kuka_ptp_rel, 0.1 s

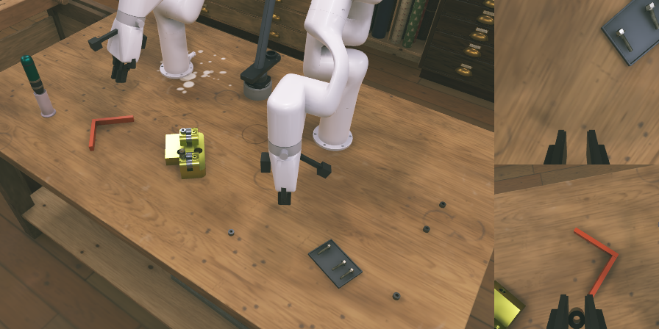R joints 1 -40 25 158 2 38 34, 399 -219 218, 41 -10 -91, -22 -98 1, 15. L joints -27 -10 23 148 -3 39 117, 435 372 116, 3 10 -99, 87 48 8, 19. Camera 1063 694 947, -57 -39 -72, -57 82 1

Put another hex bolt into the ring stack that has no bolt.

R: PTP_REL {A1 -0.11, A2 1.86, A3 3.56, A4 -0.83, A5 -0.02, A6 -0.89, A7 3.58}
R: GRIP(8.2)
L: PTP_REL {A1 -0.81, A2 0.64, A3 -1.71, A4 -0.13, A5 2.31, A6 -0.72, A7 -0.91}
